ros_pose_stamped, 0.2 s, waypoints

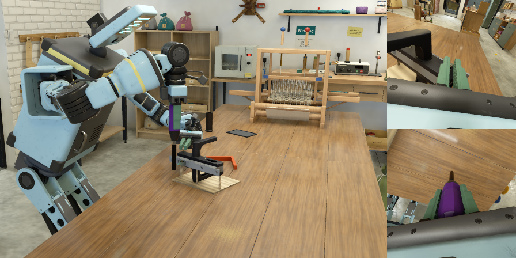R 531 -350 326, 0 0 -100, 50 -87 0, 34. L 447 47 134, 4 -99 -13, -100 -4 0, 8. Base. Camera 906 -1600 637, -24 94 -24, 97 25 1
right_pose: {position: {x: 0.5314, y: -0.3505, z: 0.3261}, orientation: {x: 0.966, y: 0.258, z: 0.000, w: 0.001}}
right_gripper: {position: 0.0336}
left_pose: {position: {x: 0.4470, y: 0.0474, z: 0.1336}, orientation: {x: 0.543, y: -0.517, z: 0.477, w: 0.458}}
left_gripper: {position: 0.0083}
base: {forward: 0.0000, left: 0.0000, turn_left: 0.000}

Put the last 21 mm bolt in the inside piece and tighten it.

right_pose: {position: {x: 0.5310, y: -0.3504, z: 0.3273}, orientation: {x: 0.966, y: 0.258, z: 0.000, w: 0.001}}
right_gripper: {position: 0.0000}
left_pose: {position: {x: 0.4470, y: 0.0474, z: 0.1306}, orientation: {x: 0.543, y: -0.517, z: 0.477, w: 0.459}}
left_gripper: {position: 0.0003}
